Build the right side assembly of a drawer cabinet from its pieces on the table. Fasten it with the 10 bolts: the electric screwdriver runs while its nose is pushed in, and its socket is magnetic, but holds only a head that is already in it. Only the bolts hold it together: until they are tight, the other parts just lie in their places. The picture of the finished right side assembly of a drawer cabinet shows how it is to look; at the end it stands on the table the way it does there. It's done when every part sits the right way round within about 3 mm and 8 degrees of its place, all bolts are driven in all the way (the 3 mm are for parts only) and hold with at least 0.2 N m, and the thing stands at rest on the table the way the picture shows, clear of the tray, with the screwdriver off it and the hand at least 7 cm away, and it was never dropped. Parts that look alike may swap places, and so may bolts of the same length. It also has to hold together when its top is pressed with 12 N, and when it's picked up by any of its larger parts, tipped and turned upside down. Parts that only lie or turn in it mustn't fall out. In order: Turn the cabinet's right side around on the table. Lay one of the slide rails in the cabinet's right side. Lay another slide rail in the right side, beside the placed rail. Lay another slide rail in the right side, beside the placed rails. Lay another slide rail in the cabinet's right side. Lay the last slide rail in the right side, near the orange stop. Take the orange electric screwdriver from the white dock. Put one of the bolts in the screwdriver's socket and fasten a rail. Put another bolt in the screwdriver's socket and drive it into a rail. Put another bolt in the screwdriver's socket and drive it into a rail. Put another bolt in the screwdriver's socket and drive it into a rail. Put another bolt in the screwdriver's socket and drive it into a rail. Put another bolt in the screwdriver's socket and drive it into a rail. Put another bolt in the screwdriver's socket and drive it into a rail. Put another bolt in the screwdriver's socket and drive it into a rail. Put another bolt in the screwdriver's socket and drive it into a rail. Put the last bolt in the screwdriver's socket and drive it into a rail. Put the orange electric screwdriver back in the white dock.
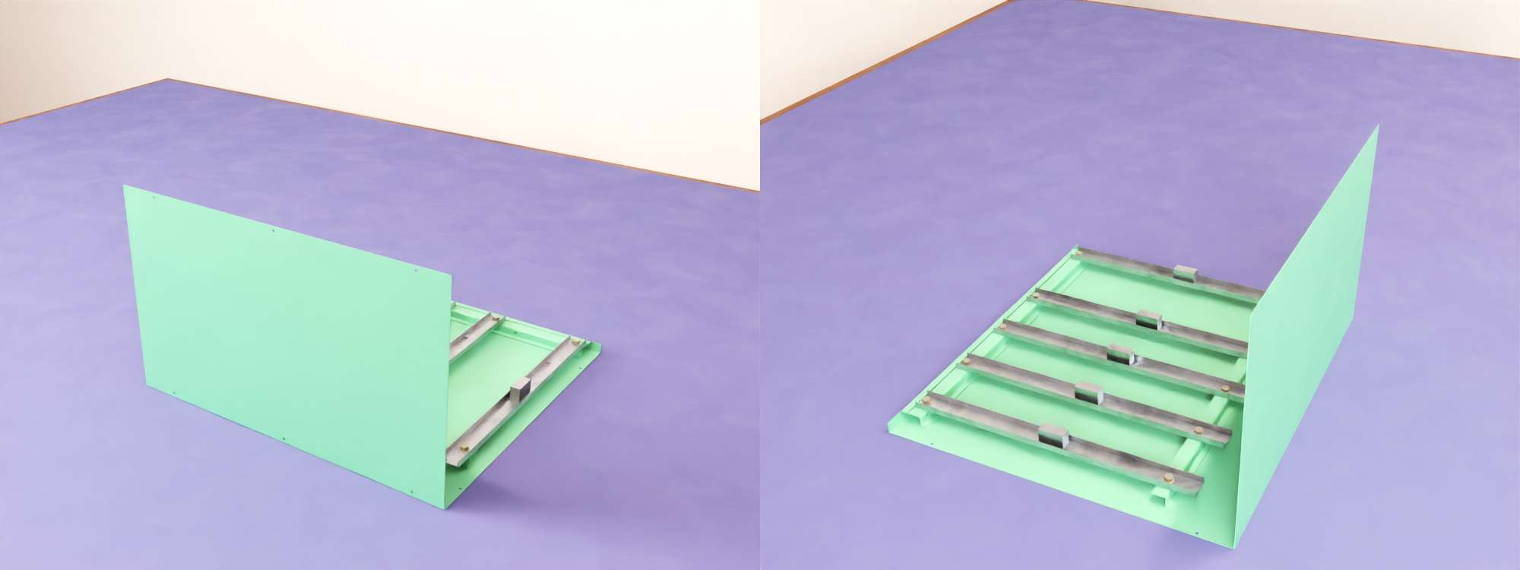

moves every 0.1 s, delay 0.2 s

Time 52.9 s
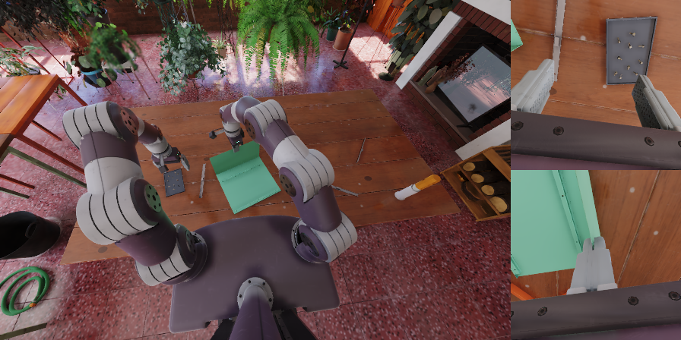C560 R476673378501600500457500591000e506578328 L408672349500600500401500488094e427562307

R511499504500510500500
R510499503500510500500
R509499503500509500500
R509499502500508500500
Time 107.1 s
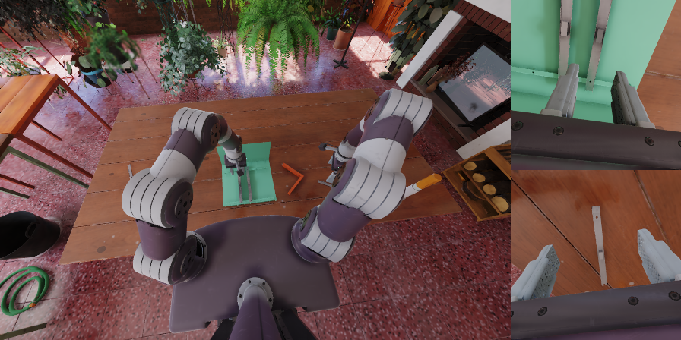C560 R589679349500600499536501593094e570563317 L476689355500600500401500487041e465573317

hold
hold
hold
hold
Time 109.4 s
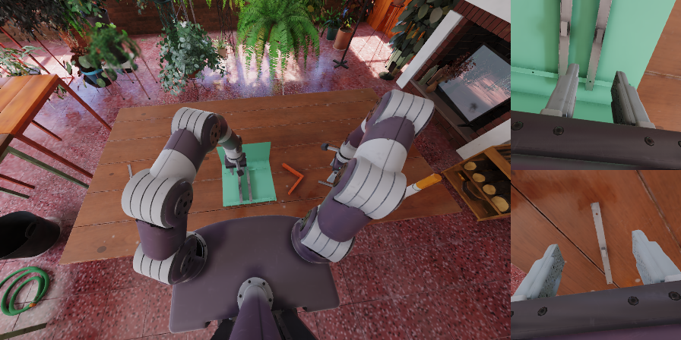C560 R590679349500600499533501594054e571563317 L476689355500600500401500487041e466573317

R505506497500464500500
R506507497501459500500
R506507496501458500500
R506507496500458499500
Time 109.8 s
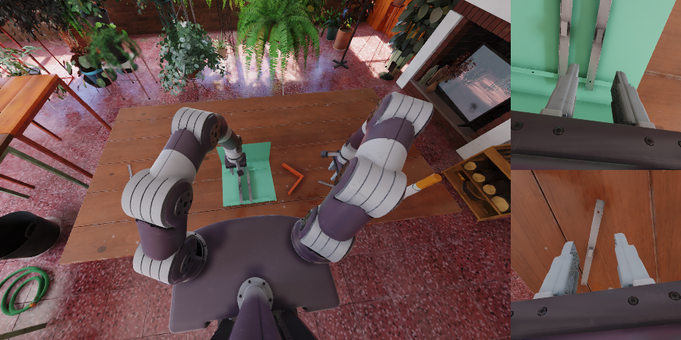C560 R592682348499600499484501599044e573565317 L476689355500600500401500487041e465573317

R506508496500457499500
R506508497500457500500
R507507497500457500500
R507506497501458500500
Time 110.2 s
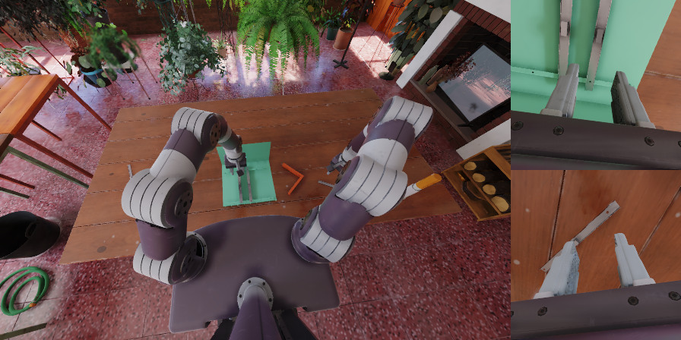C560 R595686347500600499429500570044e575568318 L476689355500600500401500487041e465573317

R507507496501458500500
R507507496500457499500
R507506496500457499500
R506507496500457500500
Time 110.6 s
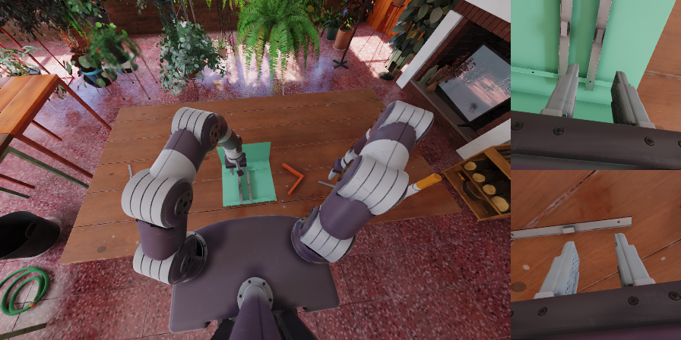C560 R598689346499600500401499514044e578571318 L476689355500600500401500487041e465573317

R506507497500457500500
R506507497500458499500
R506507497501458499500
R506507497501458500500
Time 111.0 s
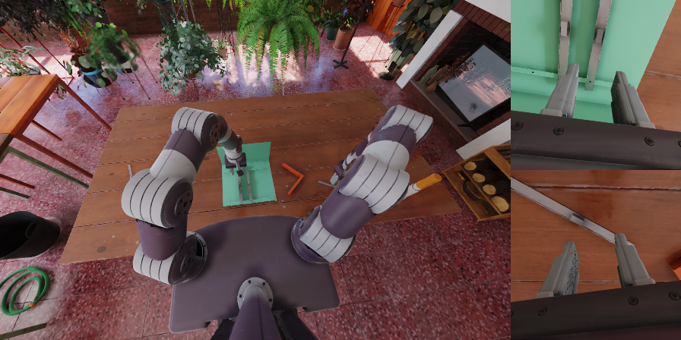C560 R601693345499600499412499453044e581574319 L476689355500600500401500487041e465573317

R506507496500459500500
R505505497500466499500
R503504497500474499500
R501501498500485500500
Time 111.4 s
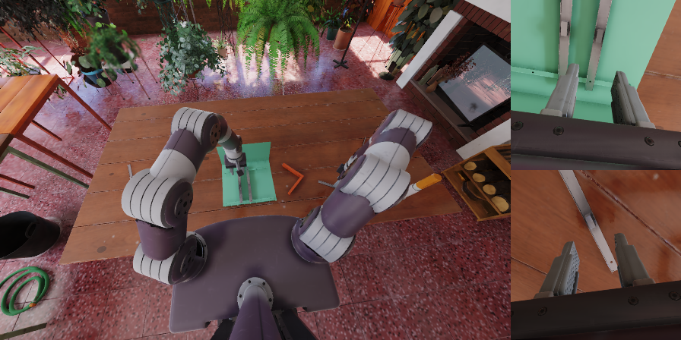C560 R603696344499600500452499412044e583577319 L476689355500600500401500487041e465573317

R500499499
hold
hold
hold
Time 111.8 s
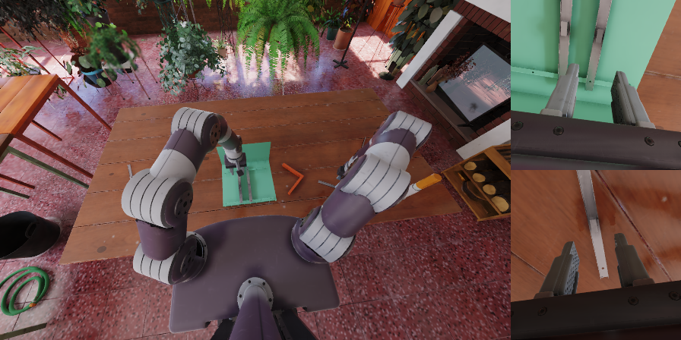C560 R604697344499600499464499407044e584578319 L476689355500600500401500487041e465573317

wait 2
R495504501500500500486
R487514503501500499500
R484520504
R489521503
R495518501
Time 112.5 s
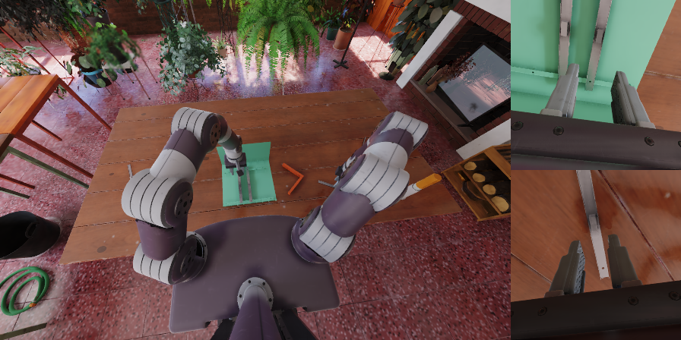C560 R601701345500600500464500407030e582581321 L476689355500600500401500487041e465573317

R498513500
R498507499
hold
R499502499
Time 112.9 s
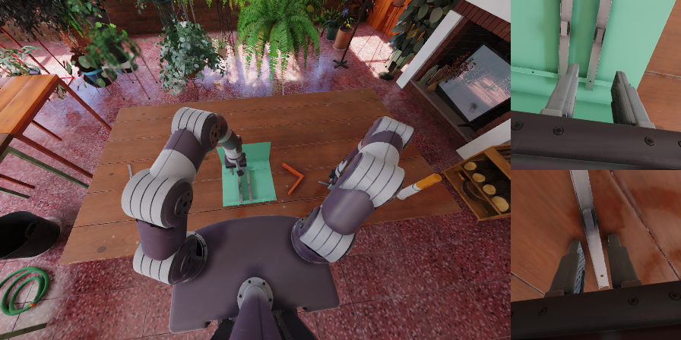C560 R599708346500600500464500407030e583586323 L476689355500600500401500487041e465573317

hold
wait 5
R499500499
R498498499500500500479
hold
